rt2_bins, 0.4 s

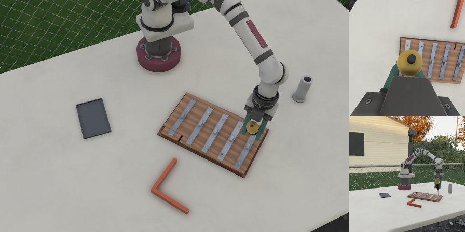R 515 85 124, 9 -13 -99, -82 -58 0, 33. Camera 942 -367 1071, -51 23 -83, 42 91 0

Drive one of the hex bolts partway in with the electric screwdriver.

0 128 128 128 128 128 128 255
